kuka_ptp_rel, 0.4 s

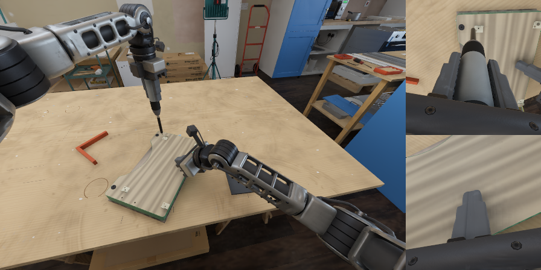R joints 38 13 -60 96 -143 54 3, 462 112 57, 39 66 -64, 86 -50 0, 0. L joints 99 22 -91 48 -86 97 -4, 595 206 231, 0 0 -100, -50 -87 0, 32. Torso joints 366. Base. Head 4 42. Camera 124 6 486, 74 5 -67, 7 -100 0

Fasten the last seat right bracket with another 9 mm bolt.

R: PTP_REL {A1 -0.06, A2 -0.10, A3 -0.06, A4 -0.28, A5 -0.03, A6 -0.21, A7 -0.11}
L: PTP_REL {A1 -0.18, A2 0.13, A3 -0.05, A4 0.15, A5 -0.03, A6 -0.19, A7 0.01}
L: GRIP(0.0)
